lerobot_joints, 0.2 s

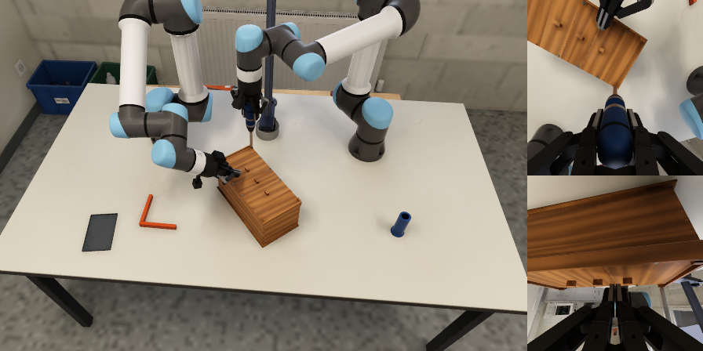R joints 6 0 120 97 47 59, 388 -87 191, -35 64 -68, -88 -48 0, 2. L joints 55 -2 97 95 91 33, 229 -44 319, 1 0 -100, -37 -93 0, 34. Camera 1195 73 1197, -62 -5 -78, -8 100 0
{"right_j1.pos": 6.2, "right_j2.pos": -0.2, "right_j3.pos": 120.0, "right_j4.pos": 96.7, "right_j5.pos": 47.5, "right_j6.pos": 58.6, "right_grip.pos": 2, "left_j1.pos": 54.6, "left_j2.pos": -2.2, "left_j3.pos": 96.5, "left_j4.pos": 94.8, "left_j5.pos": 90.7, "left_j6.pos": 32.6, "left_grip.pos": 39}

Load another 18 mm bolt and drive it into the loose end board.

{"right_j1.pos": 7.3, "right_j2.pos": 0.2, "right_j3.pos": 122.4, "right_j4.pos": 101.3, "right_j5.pos": 42.7, "right_j6.pos": 62.2, "right_grip.pos": 0, "left_j1.pos": 54.5, "left_j2.pos": -2.4, "left_j3.pos": 97.2, "left_j4.pos": 95.6, "left_j5.pos": 90.5, "left_j6.pos": 32.5, "left_grip.pos": 28}
